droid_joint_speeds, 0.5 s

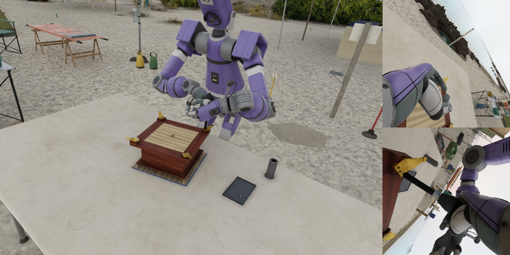R joints 57 15 -69 114 15 -30 -63, 423 210 279, 87 49 -11, -50 87 -6, 0, tips 12 51 118, 20 32 117, 7 41 72, -10 38 69. L joints 47 37 0 94 91 -78 56, 524 185 336, -13 -98 -17, -90 5 43, 3, tips 17 -34 107, 18 -60 108, 6 -43 74, -10 -40 66. Torso joints 477. Base. Camera 1282 745 763, -71 -51 -49, -61 79 7

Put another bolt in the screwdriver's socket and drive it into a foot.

[-0.01, 0.00, 0.00, 0.01, -0.01, -0.01, 0.00, 1.00, 0.000, 0.000, 0.000, 0.000, 0.000, 0.001, 0.000, 0.000, 0.000, 0.000, 0.000, 0.000, 0.00, 0.00, 0.00, 0.00, 0.00, 0.00, 0.00, 0.97, 0.000, 0.000, 0.000, 0.000, 0.000, 0.000, 0.000, 0.000, 0.000, 0.000, 0.000, 0.000, 0.000, 0.000, 0.000, 0.000]
